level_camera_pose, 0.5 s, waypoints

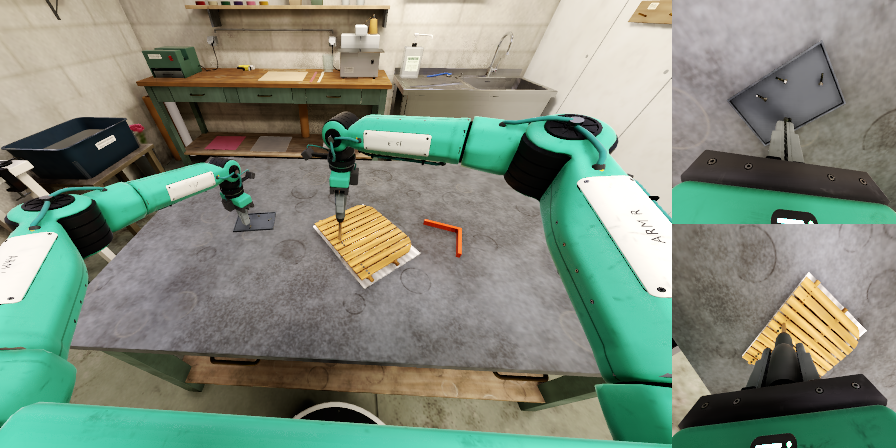R 14 408 510, 0 100 0, 12 0 99, 34. L -334 566 608, 5 100 -4, 82 -7 -57, 2. Base. Camera 599, 0 69 72, 100 0 0
R504602378500600500512500599034 L416642402505600496582493443002 B500500500

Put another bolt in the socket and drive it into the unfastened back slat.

R504603378500600500512500599025 L436639394551586494547466419000
